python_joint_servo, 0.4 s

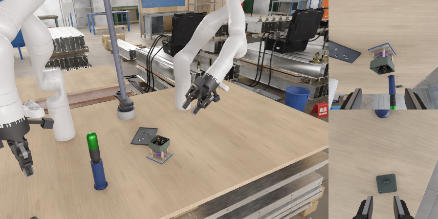R joints 0 31 21 87 -12 65 130, 539 -444 201, 0 0 -100, 96 28 0, 30. L joints -43 38 -53 118 -26 37 -73, 425 152 188, 1 -70 -71, 100 1 0, 60. Camera 1184 -330 605, -82 39 -43, 45 89 -3
right.servo_j([-0.003, 0.540, 0.373, 1.514, -0.213, 1.131, 2.273])
right.gripper.move(0.030)
left.servo_j([-0.749, 0.662, -0.931, 2.054, -0.446, 0.651, -1.271])
left.gripper.move(0.060)

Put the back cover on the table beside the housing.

right.servo_j([-0.092, 0.690, 0.321, 1.531, -0.251, 0.960, 2.445])
left.servo_j([-0.749, 0.663, -0.931, 2.053, -0.446, 0.652, -1.270])
